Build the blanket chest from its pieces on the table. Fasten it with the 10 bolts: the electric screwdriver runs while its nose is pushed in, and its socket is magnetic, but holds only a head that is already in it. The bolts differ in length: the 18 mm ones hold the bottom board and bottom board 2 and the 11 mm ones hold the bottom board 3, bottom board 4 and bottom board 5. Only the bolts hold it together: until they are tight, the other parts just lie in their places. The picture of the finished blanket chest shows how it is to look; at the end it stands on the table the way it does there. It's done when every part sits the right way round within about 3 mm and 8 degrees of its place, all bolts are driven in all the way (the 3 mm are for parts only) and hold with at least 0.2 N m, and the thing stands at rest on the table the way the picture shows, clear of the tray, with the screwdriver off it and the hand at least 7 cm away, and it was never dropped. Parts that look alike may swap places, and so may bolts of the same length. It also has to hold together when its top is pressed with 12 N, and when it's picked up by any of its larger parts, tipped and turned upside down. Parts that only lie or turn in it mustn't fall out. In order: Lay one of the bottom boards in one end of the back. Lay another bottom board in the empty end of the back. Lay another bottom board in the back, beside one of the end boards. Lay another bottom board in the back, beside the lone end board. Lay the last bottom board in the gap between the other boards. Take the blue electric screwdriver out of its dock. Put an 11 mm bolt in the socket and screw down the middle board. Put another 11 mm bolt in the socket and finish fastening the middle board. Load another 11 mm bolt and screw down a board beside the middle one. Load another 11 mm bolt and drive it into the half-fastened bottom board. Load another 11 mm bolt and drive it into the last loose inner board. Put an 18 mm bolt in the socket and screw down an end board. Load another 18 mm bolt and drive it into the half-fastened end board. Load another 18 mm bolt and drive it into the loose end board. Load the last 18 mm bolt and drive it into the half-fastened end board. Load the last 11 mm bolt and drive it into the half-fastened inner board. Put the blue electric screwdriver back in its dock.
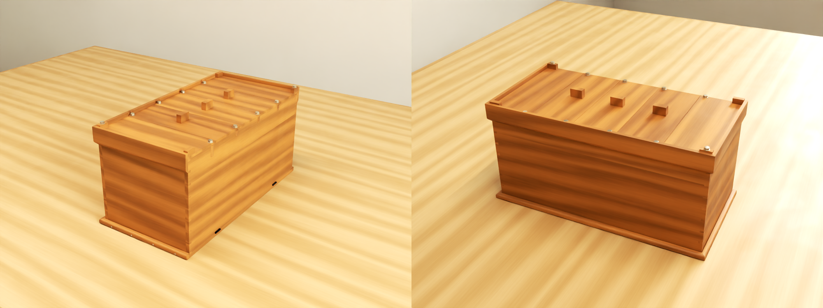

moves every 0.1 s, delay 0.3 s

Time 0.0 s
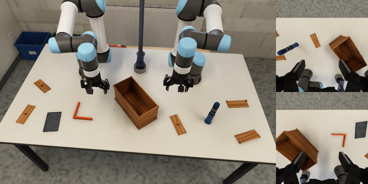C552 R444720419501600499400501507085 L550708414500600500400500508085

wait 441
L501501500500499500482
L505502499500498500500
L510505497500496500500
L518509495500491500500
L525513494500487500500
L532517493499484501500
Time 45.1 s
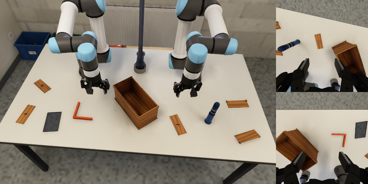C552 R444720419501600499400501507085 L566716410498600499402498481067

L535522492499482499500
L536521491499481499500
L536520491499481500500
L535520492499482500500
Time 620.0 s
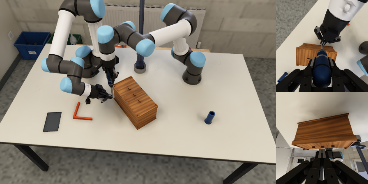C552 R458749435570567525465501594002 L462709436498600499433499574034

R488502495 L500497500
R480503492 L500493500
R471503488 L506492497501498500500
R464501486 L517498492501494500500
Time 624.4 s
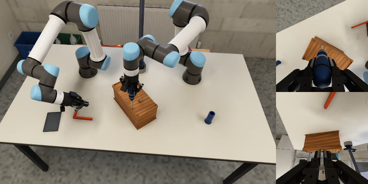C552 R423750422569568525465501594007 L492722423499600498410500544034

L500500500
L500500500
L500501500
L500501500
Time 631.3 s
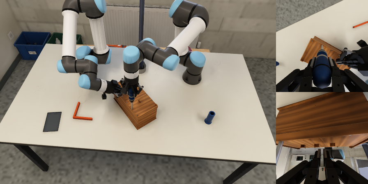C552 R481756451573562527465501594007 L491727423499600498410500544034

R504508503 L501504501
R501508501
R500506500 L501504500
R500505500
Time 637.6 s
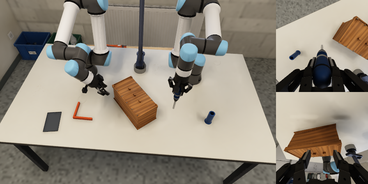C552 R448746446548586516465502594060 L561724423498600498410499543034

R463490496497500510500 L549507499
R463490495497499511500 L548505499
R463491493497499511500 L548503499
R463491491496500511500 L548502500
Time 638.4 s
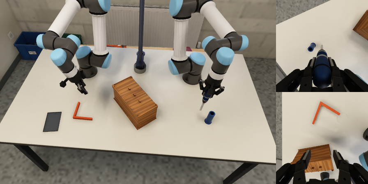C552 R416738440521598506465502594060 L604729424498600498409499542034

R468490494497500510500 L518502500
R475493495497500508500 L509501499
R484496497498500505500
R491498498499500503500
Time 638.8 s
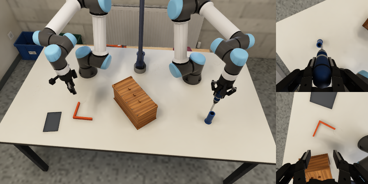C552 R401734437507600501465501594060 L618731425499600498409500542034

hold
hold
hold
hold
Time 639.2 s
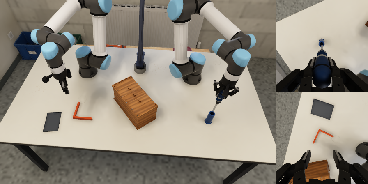C552 R395732436501600499465502594060 L619731424499600498409500542034

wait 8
L500501500
L501505500
L502512501
L501520502
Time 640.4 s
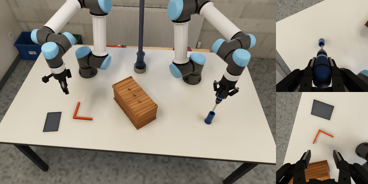C552 R395732436500600499465501594060 L619732424499600498409500542034

L501525501
L500527501
L500526501
L500525499
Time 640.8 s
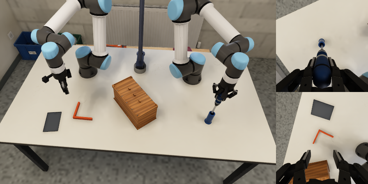C552 R395732436500600499465501594060 L620740425499600499409500542034

L500524498
L500521498
L500518499
L500515500
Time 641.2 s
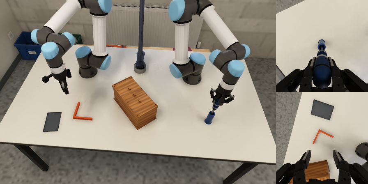C552 R395732436500600499465501594060 L620752425499600499409500542034

L500511501
L500508502
L500506501
L500505500
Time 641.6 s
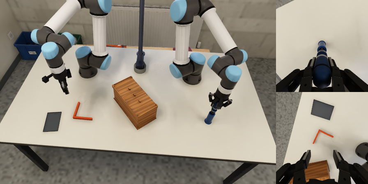C552 R395732436500600499465501594060 L620759424499600499409500542034

L500504500
hold
hold
hold
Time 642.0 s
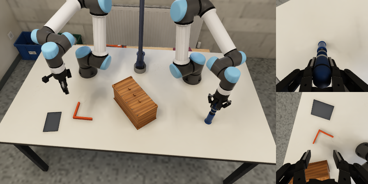C552 R395732436500600499465501594060 L620761424499600497409500542034

hold
hold
hold
L500501501
hold
L501501501
L501501501
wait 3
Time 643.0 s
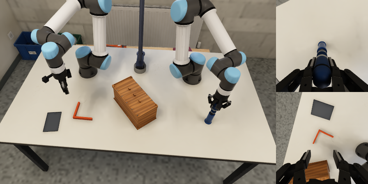C552 R395732436500600499465501594060 L620761424499600497409500542034

hold
L500502501501500500528
hold
hold
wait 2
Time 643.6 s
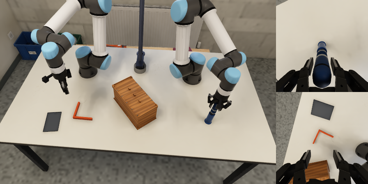C552 R395732436500600499465501594060 L620762424499600498409499542061

hold
L500499500
L500496500
L500491500
L500483501
L500477502
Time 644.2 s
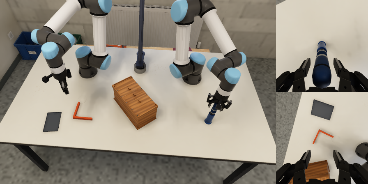C552 R395732436500600499465501594060 L620762424499600498409499542062

L501472501
L501471500
L500473500
L500477500
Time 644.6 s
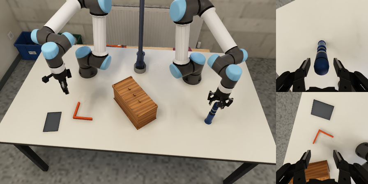C552 R395732436500600499465501594060 L620754425499600498409500542062

L500483500
L500490500
hold
hold
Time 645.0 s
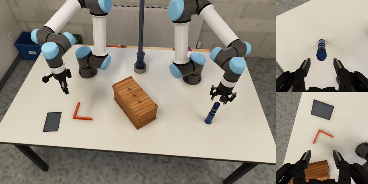C552 R395732436500600499465501594060 L620743425499600498409500542062

hold
hold
hold
hold
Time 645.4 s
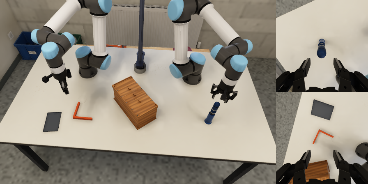C552 R395732436500600499465501594060 L620741425499600498409500542062

hold
hold
hold
hold
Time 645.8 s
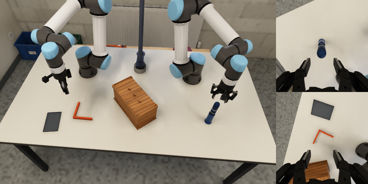C552 R395732436500600499465501594060 L620741425499600498409500542062

hold
hold
hold
hold
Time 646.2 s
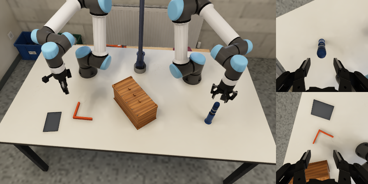C552 R395732436500600499465501594060 L620741425499600498409500542062

done
